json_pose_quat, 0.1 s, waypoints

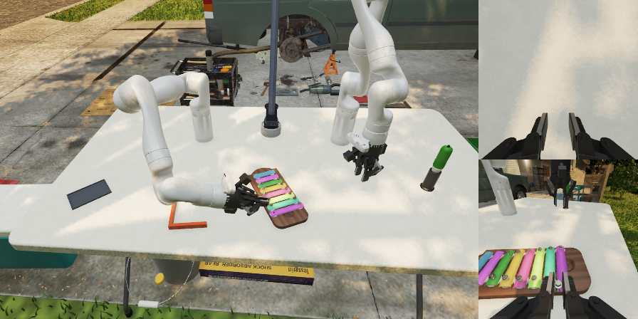R 551 -35 85, -33 84 -43, 93 37 0, 11. L 420 319 111, 0 0 -100, -91 -41 0, 30. Camera 1209 -29 790, -78 -9 -62, -9 100 -3
{"right": {"position": [0.551, -0.035, 0.085], "rotation": [0.439, -0.475, -0.700, -0.301], "gripper": 0.011}, "left": {"position": [0.420, 0.319, 0.111], "rotation": [0.001, 0.838, -0.545, 0.001], "gripper": 0.030}}

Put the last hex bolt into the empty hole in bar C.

{"right": {"position": [0.552, -0.010, 0.071], "rotation": [0.468, -0.452, -0.692, -0.311], "gripper": 0.007}, "left": {"rotation": [0.002, 0.838, -0.545, 0.002]}}
